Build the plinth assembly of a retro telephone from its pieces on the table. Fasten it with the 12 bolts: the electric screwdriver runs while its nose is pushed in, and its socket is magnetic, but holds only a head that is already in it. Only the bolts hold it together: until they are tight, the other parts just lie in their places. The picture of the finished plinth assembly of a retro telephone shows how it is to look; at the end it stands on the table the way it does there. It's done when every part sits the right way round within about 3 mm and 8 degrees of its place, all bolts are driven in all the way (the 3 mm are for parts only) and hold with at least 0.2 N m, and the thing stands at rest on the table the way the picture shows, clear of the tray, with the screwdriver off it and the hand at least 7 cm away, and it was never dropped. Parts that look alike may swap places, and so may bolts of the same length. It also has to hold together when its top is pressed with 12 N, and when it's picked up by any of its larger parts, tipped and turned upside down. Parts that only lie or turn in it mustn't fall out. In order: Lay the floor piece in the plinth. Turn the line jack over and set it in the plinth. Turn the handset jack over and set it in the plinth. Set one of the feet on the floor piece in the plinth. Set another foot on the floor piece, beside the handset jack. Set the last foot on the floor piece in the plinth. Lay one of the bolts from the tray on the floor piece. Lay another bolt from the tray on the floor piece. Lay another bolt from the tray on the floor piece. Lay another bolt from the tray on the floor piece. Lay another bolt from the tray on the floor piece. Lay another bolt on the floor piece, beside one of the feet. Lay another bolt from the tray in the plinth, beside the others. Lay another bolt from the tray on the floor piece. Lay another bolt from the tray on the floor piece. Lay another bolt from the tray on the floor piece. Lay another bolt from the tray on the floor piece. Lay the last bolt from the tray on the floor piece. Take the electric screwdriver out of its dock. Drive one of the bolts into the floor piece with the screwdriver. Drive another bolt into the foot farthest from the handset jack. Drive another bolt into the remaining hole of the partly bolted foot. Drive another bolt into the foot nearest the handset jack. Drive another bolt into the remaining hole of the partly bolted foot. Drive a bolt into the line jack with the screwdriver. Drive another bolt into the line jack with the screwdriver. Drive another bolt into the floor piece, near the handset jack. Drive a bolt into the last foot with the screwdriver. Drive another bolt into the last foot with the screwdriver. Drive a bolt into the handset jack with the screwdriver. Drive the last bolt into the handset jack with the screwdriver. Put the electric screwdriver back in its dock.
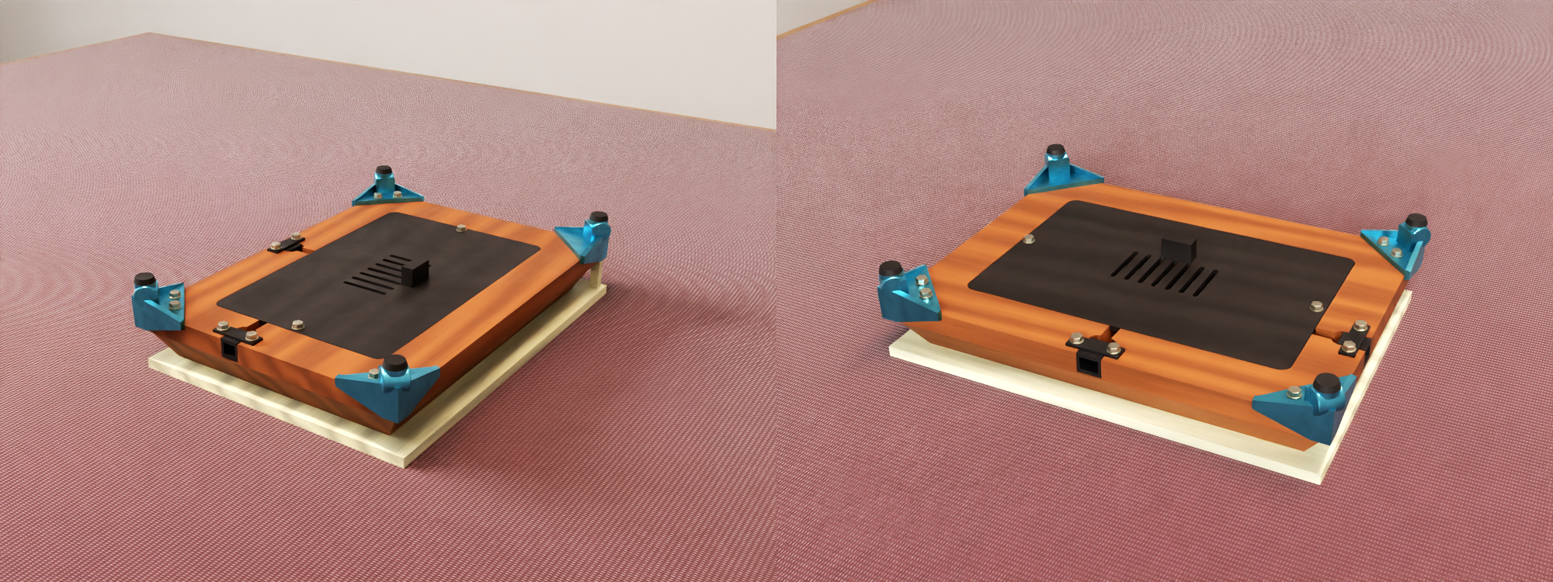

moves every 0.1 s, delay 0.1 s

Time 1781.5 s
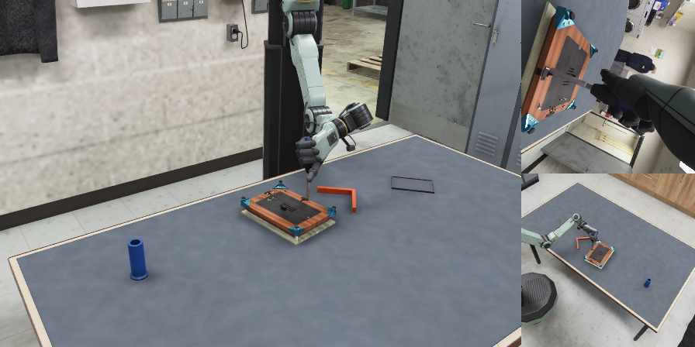C525 R527654613408537515485504401000t580615594i528539589m507536573r485535564e559657710

hold
R500500500
hold
R499499500
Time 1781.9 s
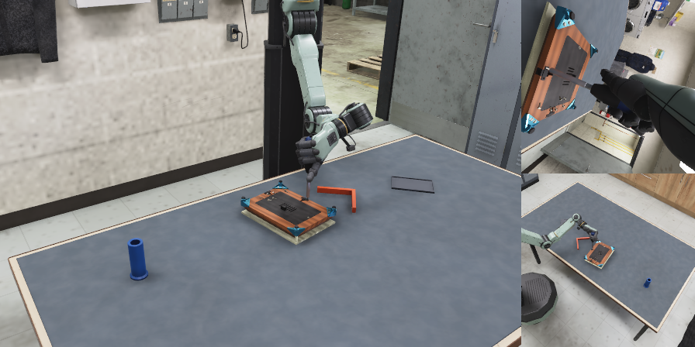C525 R527654613408537515485504401000t580615594i528539589m507536573r485535564e559657711

hold
R499499500
R499499500
R500499500
